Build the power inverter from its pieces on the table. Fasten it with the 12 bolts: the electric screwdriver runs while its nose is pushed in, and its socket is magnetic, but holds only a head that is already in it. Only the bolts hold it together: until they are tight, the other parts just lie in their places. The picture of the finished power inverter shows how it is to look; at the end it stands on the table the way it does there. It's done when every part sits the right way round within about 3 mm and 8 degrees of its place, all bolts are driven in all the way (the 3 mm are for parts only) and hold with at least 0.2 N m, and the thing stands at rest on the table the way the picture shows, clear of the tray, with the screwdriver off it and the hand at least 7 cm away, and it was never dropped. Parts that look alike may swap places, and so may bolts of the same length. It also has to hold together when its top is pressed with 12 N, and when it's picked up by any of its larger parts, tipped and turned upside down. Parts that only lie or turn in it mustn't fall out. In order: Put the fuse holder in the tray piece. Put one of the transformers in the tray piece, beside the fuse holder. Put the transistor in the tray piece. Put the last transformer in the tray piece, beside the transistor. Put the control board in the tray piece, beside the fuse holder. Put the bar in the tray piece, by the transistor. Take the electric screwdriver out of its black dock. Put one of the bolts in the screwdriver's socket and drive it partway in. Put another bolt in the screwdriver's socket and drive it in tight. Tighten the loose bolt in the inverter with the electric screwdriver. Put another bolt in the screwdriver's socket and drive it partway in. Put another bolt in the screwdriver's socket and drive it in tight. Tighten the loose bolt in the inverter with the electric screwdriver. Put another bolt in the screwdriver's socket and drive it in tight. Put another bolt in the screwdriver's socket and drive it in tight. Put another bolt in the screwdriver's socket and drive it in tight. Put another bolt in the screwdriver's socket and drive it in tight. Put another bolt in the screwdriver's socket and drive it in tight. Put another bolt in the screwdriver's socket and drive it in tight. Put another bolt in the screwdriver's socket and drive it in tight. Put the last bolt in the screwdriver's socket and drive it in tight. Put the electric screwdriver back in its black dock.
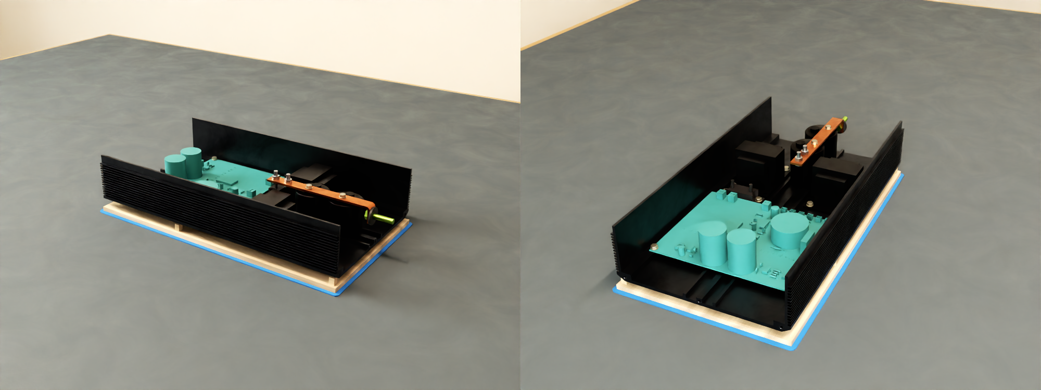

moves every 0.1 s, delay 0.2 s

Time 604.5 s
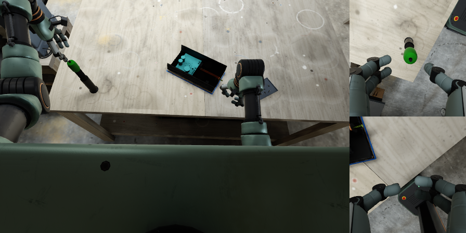C569 R565679345504600506576501435021t500480630i512519631m488518630e561629263 L388639377499600500530500405056t500537646i512464646m488464647e407597302

hold
hold
hold
hold
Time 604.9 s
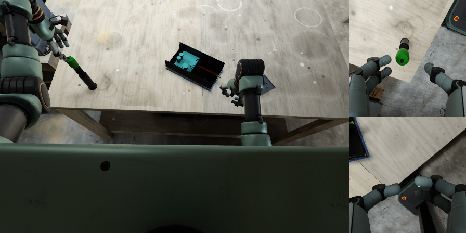C569 R566680344504600505576500435021t500480630i512519631m488518630e563629261 L389640376500600499530499405056t500537646i512464646m488464647e408596300

hold
hold
hold
hold
